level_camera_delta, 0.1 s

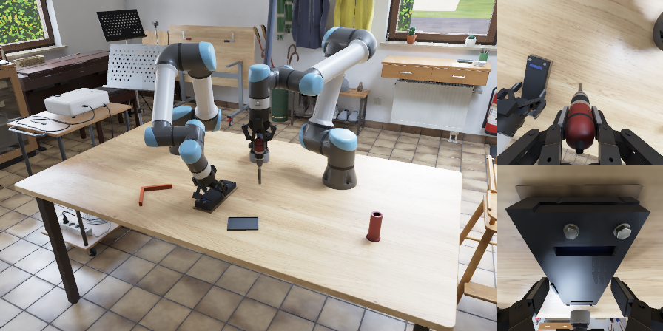R -156 783 1366, 23 87 44, -89 0 46, 85. L 29 575 1365, 0 100 0, 99 0 -15, 34. Camera 819, -1 44 90, 100 2 0

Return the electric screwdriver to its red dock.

R499483503500500500500 L542492470499497498490
